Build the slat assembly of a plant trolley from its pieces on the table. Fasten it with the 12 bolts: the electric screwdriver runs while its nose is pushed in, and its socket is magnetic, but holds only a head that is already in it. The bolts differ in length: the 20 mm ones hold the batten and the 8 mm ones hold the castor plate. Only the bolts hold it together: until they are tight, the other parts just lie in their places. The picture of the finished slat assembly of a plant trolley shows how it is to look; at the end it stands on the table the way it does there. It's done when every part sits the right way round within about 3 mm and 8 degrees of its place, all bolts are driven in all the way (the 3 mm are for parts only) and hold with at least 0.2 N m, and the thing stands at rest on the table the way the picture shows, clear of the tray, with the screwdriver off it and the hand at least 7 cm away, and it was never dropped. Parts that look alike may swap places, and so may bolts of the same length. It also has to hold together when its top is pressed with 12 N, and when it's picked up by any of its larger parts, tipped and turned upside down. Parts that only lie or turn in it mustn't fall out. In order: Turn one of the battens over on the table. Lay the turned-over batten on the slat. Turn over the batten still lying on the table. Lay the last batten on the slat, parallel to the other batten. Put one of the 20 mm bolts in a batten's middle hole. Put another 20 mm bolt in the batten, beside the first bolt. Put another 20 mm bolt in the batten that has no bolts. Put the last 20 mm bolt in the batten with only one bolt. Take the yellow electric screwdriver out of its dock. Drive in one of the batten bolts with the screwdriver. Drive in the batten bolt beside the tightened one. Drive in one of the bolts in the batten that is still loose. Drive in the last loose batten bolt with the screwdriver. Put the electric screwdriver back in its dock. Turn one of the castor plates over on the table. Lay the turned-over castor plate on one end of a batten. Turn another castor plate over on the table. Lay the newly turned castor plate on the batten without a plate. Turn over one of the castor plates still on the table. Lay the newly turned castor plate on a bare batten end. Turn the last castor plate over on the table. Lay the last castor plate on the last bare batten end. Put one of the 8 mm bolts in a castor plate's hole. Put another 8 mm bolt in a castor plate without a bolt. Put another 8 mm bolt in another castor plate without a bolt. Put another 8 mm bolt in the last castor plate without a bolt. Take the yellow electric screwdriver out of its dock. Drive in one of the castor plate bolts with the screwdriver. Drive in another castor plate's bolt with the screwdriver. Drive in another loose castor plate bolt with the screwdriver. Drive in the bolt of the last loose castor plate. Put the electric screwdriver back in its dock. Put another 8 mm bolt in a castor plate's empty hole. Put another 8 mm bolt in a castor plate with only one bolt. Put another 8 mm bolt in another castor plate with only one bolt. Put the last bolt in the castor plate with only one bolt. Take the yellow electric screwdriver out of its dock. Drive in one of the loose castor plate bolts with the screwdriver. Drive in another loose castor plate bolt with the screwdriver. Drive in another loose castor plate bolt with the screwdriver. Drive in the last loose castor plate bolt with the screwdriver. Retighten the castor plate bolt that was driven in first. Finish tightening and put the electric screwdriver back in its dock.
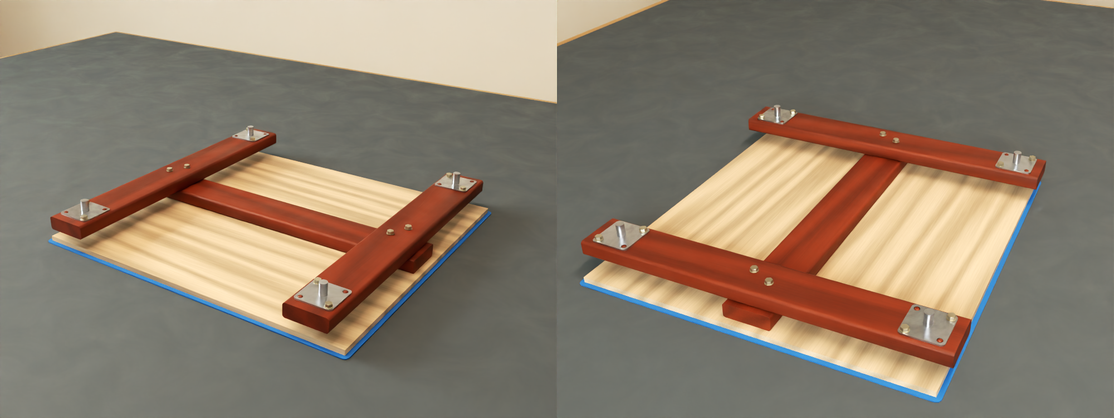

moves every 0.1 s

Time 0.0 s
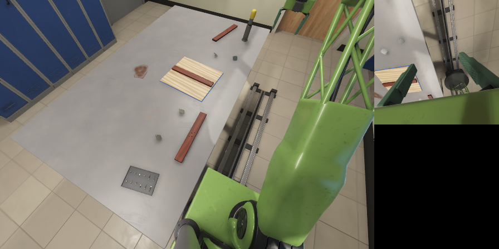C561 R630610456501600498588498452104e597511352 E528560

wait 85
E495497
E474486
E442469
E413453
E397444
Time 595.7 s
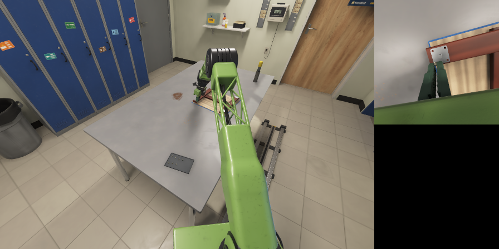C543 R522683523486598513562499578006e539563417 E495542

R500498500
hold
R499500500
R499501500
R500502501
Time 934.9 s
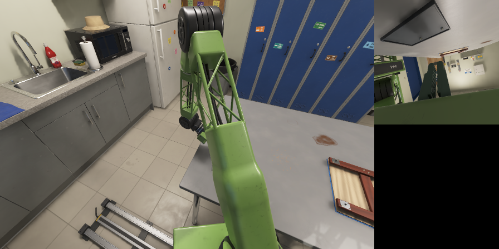C543 R552667384578545456549499587006e511526388 E495542

B500501495
B501502486
B502503476
R500500500 B502504467
B502505460
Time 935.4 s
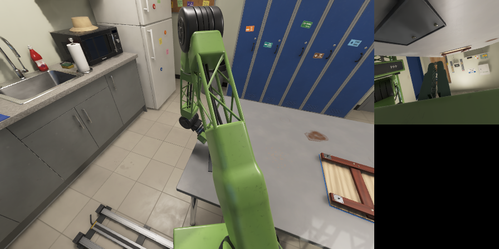C543 R552667384578545456549499587006e511526388 E495542

B503506452
B504507444
B503509438
B503510433
B503510429
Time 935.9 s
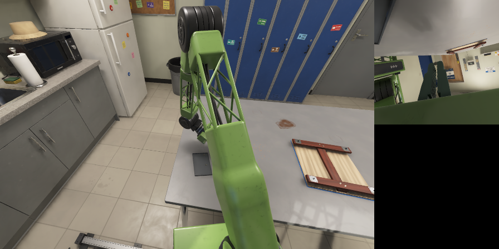C543 R552667384578545456549499587006e511526388 E495542

B502511425
B502512422
B502512421
B501512421
B499512422
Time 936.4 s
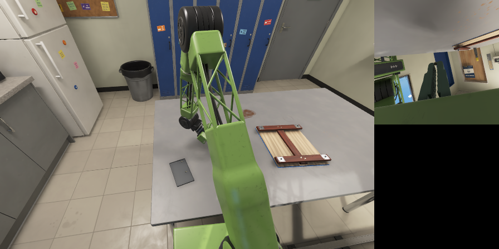C543 R552667384578545456549499587006e511526388 E495542

B499512424
B499511427
B498510431
B498509436
B497508443
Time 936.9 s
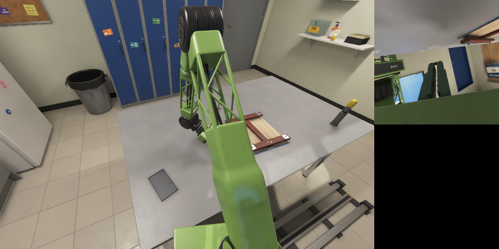C543 R552667384578545456549499587006e511526388 E495542

B497507450
B498506457
B498504464
B498503473
B499502483
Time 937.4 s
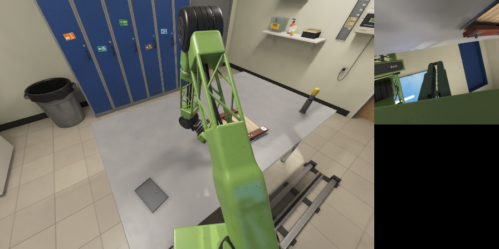C543 R551667384578545456549499587006e511526388 E495542

B500501492
hold
hold
hold
hold
hold
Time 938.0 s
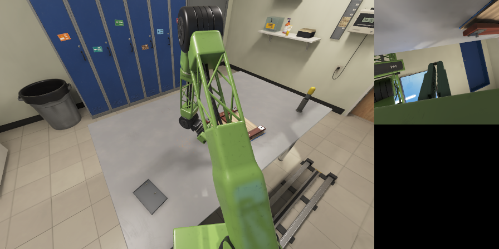C543 R552667384578545456549499587006e511526388 E495542

hold
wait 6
R502500504503503499500
R505499510508507498500
R507498517514512497500
R509496523519516495500
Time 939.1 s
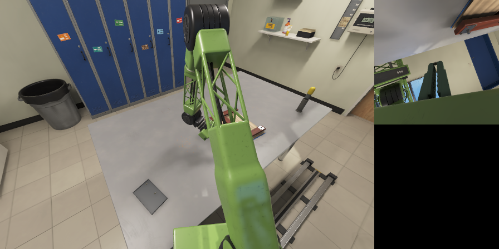C543 R554666390574549453560484578006e516525388 E495542

R511497526521518494500
R511498527521519494500
R512499528520520494500
R513499528520520493500
R513500528520520493500
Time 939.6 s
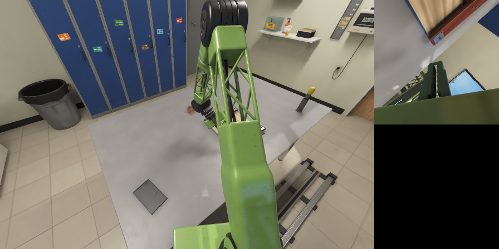C543 R560665405562560449579451537006e529523389 E495542

R512500529520520493500
R512501529519521493500
R512503529518521493500
R513503529518522493500
R513503530517522493500
